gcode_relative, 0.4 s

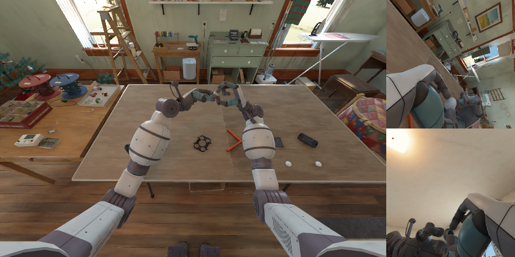R 706 -113 1112, 1 100 0, 35 -1 94, 5, tips 24 38 134, 27 72 135, 9 56 79. L 701 -112 1105, -1 -100 0, -94 1 34, 12, tips 24 -34 133, 26 -79 135, 9 -54 84. Base. Head 0 50. Camera 160 0 1493, 64 0 -77, 0 -100 0

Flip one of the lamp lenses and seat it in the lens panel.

T1 G91 G1 X0.0 Y0.0 Z0.0 A0.0 B0.0 C0.0 S0.0
T2 G91 G1 X0.0 Y0.0 Z0.0 A0.0 B0.0 C0.0 S27.2
T2 M100 (thumb) 0.0 7.1 1.0
T2 M100 (index) -2.1 -12.5 0.0
T2 M100 (middle) 0.0 0.1 6.9
